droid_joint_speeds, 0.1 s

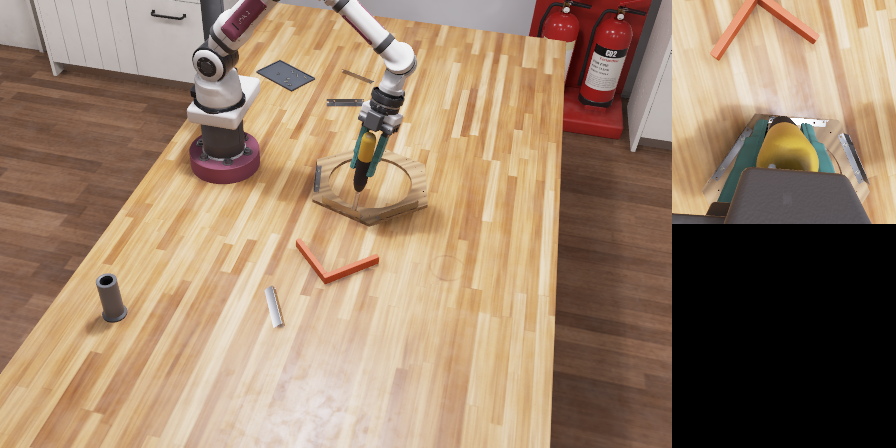R joints 7 32 96 -40 75 90, 368 -116 149, -21 -27 -94, -94 32 12, 31. Camera 603 -1361 1107, -17 73 -66, 97 25 2

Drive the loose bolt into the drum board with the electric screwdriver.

[0.06, 0.33, -0.55, -0.08, 0.58, -0.46, 1.00]
